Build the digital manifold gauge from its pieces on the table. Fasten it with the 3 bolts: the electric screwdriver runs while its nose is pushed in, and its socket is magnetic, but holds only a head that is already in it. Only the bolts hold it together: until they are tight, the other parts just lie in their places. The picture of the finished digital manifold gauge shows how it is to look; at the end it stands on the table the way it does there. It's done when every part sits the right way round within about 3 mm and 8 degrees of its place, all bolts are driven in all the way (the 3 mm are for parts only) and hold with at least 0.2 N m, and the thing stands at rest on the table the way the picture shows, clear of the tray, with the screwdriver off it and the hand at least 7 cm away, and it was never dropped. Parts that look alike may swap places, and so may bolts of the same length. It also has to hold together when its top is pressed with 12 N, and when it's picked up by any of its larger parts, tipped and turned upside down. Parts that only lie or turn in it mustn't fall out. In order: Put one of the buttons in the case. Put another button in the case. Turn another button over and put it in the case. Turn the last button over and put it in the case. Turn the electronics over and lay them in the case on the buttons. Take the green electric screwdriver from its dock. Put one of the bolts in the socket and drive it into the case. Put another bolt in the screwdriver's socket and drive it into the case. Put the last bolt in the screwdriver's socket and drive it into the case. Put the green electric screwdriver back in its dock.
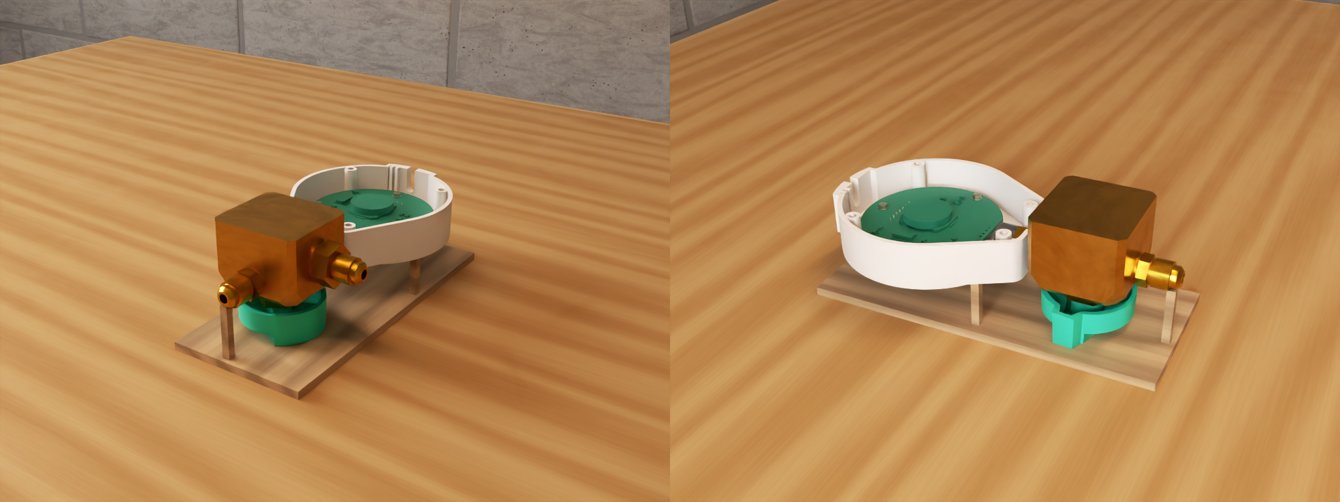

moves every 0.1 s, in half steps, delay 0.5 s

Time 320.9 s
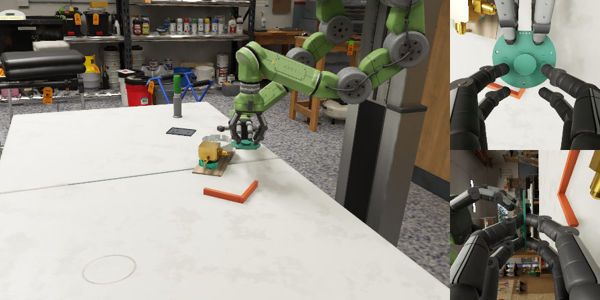C521 R519611575502500400500600500000t518494646i518506646m482507646r482494646e572556641 L520604561499600499600501501042t518529647i518471646m482471646r482529647e595558552

Lt500494500i500505500m500505500r500494500
Lt500488500i500511500m500511500r500489500
Lt500487500i500511500m500512500r500488500
Lt500488500i500511500m500512500r500488500
Lt500497499i500503499m500503499r500497499
R502498500 Lt500492496i500511496m500510496r500489496
Lt500492496i500512496m500510496r500490496
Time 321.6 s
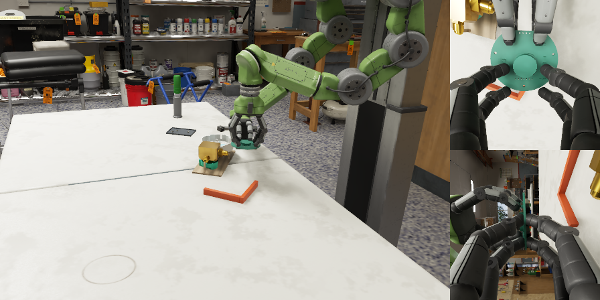C521 R519611575502500400500600500000t518494646i518506646m482507646r482494646e572556641 L520605560499600499600501501040t518528647i518472646m482472646r482528647e596558552

L502500500t500491497i500513496m500510497r500490497
Lt500490497i500514495m500506498r500494498
Lt500489496i500516494m500505498r500495498
Lt500488495i500517493m500506497r500494497
Rt501519489i499470481m499476487r499527484 Lt500487495i500518493m500507497r500493497
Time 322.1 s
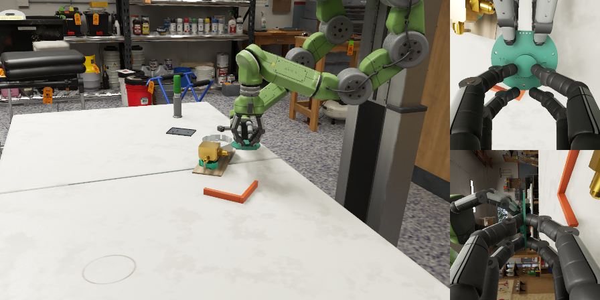C521 R519611575502500400500600500000t518494646i518506646m482507646r482494646e572556641 L520605560499600499600501501017t518515646i518482646m482486645r482514646e596558552

Rt501514493i499477487m499483492r499520489 Lt500486494i500520492m500508496r500492496
Rt500510495i500483491m500488495r500514493 Li500521492m500509496r500491496
Rt500504498i500493497m500495498r500506497 Lt500485493i500522490m500510495r500490494
Rt499500500i500501500m500501500r500500499 Lt500484493i500524490m500511495r500489494
Rt500499500r500499500 Lt500483492i500525489m500512494r500488494
Rt500499500i500501500m500502500r500499500 Lm500513494r500487494
Rt500498500i500501500r500499500 Li500526488
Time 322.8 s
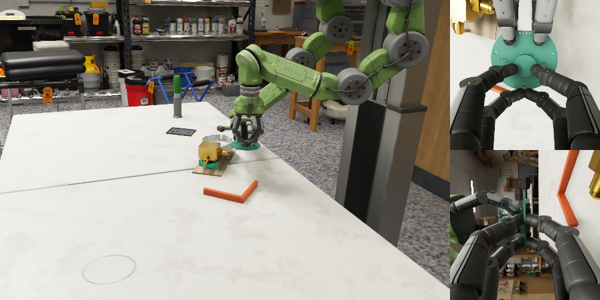C521 R519611575502500400500600500000t519494646i518506646m482507646r482494646e572556641 L520605560499600499600501501016t518514647i518482647m482494643r482506643e596558552

Rm500502500
Ri500501500
Ri500502500m500502500r500499500
Rt500494499i500508499m500508500r500493500
Rt500494500i500509500m500510501
Rr500494500
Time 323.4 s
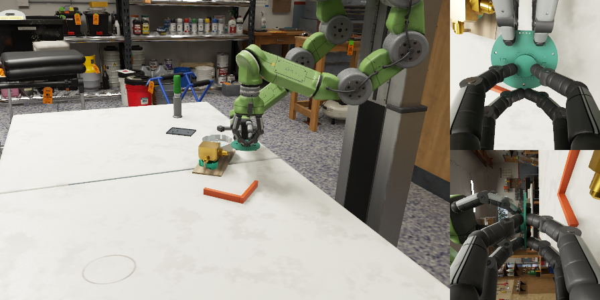C521 R519611575502500400500600500002t518491647i518509647m482509646r482492647e572556641 L520605560499600499600501501016t518514647i518482647m482494643r482505643e596558552

Ri500502500m500501500
Ri500499500m500498500
hold
hold
hold
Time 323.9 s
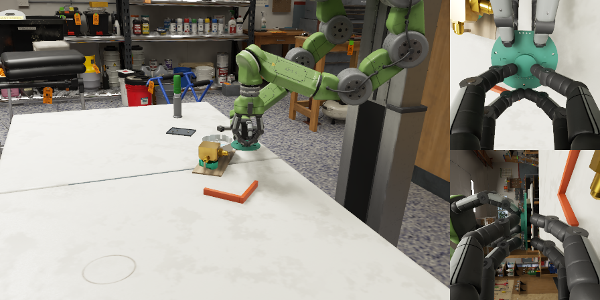C521 R519611575502499400500600499015t518485646i518516646m482517646r482486646e572556641 L520605560499600499600501501016t518514647i518482647m482494643r482505643e596558552

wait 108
L501498492
R499498504 L503498470
R499498506 L507500452500492500500
R499500506 L511500449500478500500
R501500506 L517500452500464502500
L523500453498460502500
R496496501502500502500 L524502456498458500500
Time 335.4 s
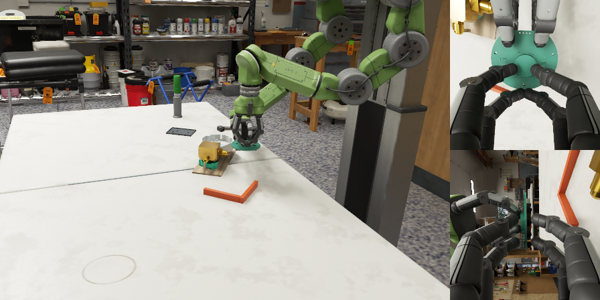C521 R519611575502499400500600499015t518485647i518516646m482516646r482484646e572556641 L520605560499600499600501501016t518514647i518482647m482494643r482505643e596558552

R485488495504500509500 L522500459500458500500
R468478488511498518500 L522502459500458500500
R445468478520498532500 L522502459500460500500
R430462473529496542500t500495500i500504500m500504500r500496500 L524502460500460500500
R431464479534492545500t500493500i500507500m500507500r500493500 L524500460500460500500
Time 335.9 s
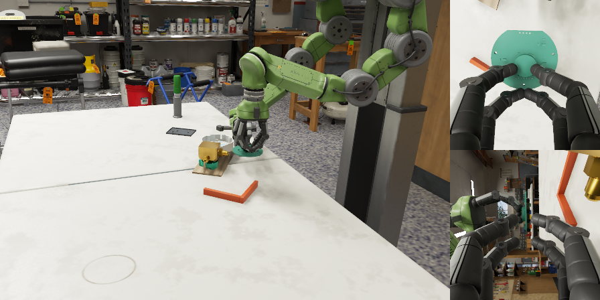C521 R518611577502499400500600499015t518485647i518516646m482516646r482484646e571556642 L522606548499600499598501519016t518514647i518482647m482494643r482505643e599558549

R435470488536490545500 L523498462500458500500
R439476499538488546500 L525500464500458500500
R445482512541484542500 L523500464498458500500
R451486523542482538500t500499500 L525502464498460500500e511506498
R453486532542480536500 L525502464500460500500
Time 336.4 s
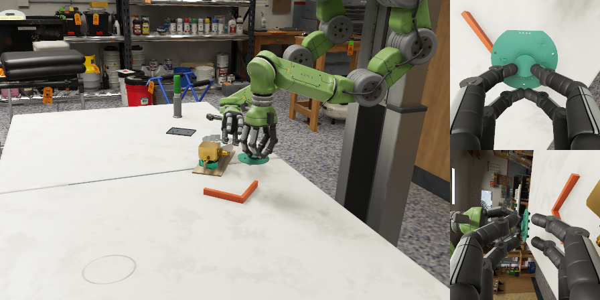C521 R509607574502511401483598511016t518484647i518516646m482516646r482484646e569552641 L527606537499600499584501554016t518514647i518482647m482494643r482505643e603558547

R460488539544478535500 L523502464500458500500
R463482548545474533500 L521500463500458500500
R467482557546472529500 L523500464500460500500
R468478563546472525500 L523500464498460500500
R467476569549472521500 L523502464498458500500
